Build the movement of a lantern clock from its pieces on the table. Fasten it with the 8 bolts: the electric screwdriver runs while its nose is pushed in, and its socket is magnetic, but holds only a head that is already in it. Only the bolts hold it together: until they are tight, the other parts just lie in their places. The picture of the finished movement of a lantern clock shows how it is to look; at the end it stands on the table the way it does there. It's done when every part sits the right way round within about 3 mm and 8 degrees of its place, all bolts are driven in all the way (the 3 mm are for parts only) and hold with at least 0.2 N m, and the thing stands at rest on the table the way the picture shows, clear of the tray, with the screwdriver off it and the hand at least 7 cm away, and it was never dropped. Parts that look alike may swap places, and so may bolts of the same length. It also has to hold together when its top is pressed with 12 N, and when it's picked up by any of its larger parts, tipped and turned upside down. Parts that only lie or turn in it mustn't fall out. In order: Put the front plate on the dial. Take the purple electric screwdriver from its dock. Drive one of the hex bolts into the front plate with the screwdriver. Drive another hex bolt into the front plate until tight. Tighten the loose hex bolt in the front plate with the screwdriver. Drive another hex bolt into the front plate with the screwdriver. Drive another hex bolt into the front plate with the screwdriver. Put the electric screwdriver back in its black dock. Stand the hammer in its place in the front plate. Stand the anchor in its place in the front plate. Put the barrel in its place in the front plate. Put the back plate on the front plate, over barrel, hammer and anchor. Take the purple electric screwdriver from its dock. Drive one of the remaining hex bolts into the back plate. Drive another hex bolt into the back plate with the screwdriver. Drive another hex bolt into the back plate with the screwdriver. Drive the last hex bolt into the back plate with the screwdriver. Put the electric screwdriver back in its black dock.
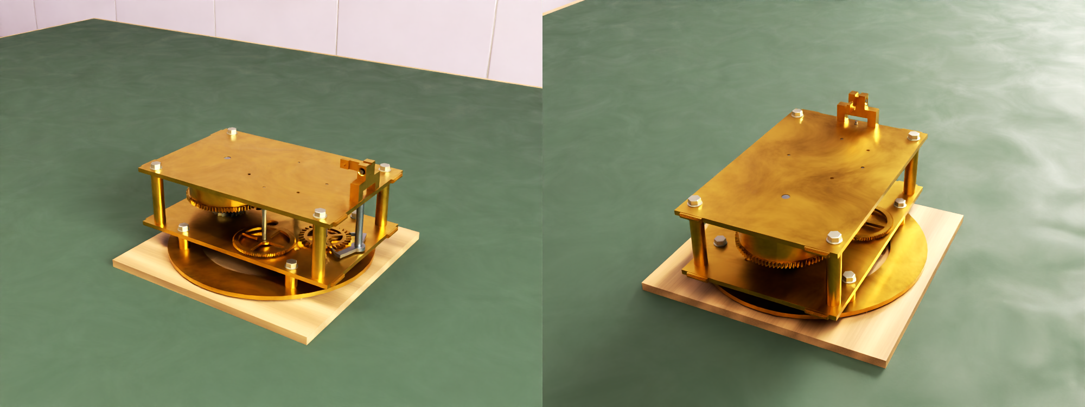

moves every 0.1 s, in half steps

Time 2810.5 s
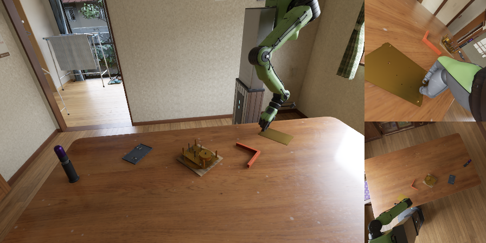C530 R620665497490599511425500434003t515532624i516558625m507543570r490541562e599558506

R498492500t500499500m500500502r500500502
R496490501t500498500i499505501m500500502r500499503
R496484501i499505501m500500502
R498476500498498500500i499505500m500500503
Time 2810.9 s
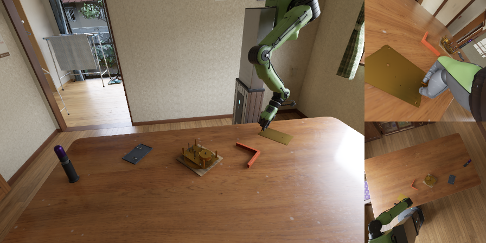C530 R620662496490599511425500434007t515531624i515562625m507543573r490540565e598557505

R500470502i499504500r500500501
R502460501i500501500
R504454499498498499500i500499500
R501462498496500501500
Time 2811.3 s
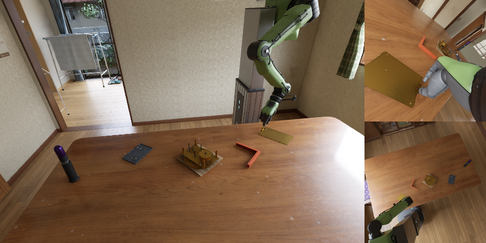C530 R620654496490599509426499433008t515530624i515564625m507543575r490540566e596551503

R502476500497500503500
R502488501
hold
R500500500
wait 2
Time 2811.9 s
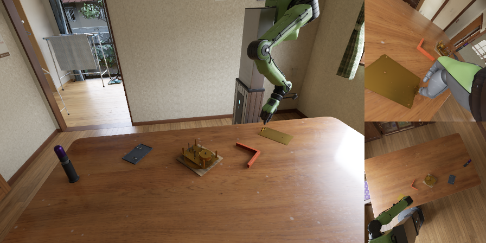C530 R620652496489599508426497433008t515530624i515563625m507543575r490540566e595550502

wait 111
R502500500500498500500
R508502498502496500500
R517506496504490499500
R529510493508484498500
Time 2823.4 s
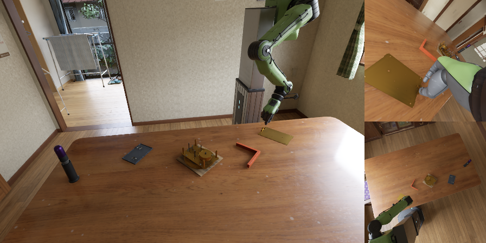C530 R622653496489599510429499429008t515530624i515563625m507543575r490540566e596550501

R541512490509480496500
R552516487511474493500
R558516485513470493500
R558512485513468493500
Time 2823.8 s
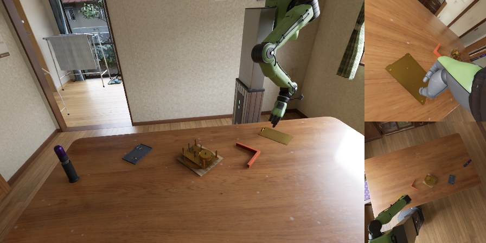C530 R633656493490598516444508417008t515530624i515563625m507543575r490540566e600553498

R554510484513466493500
R552508485512466491500
R549508483510466491500
R547506484510466491500
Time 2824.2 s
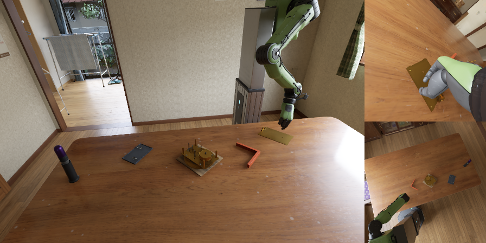C530 R644658491491597522467518407008t515530624i515563625m507543575r490540566e603554492

R546506486510466491500
R542504485508466492500
R540504486508466492500
R537502484508464490500
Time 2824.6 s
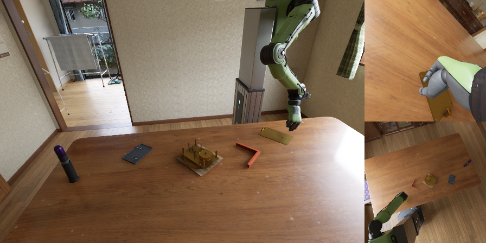C530 R652659488491596526492525404008t515530624i515563625m507543575r490540566e607553487

R535502483508464490500
R533500483506464492500
R531500484506466492500
R529500484506466492500
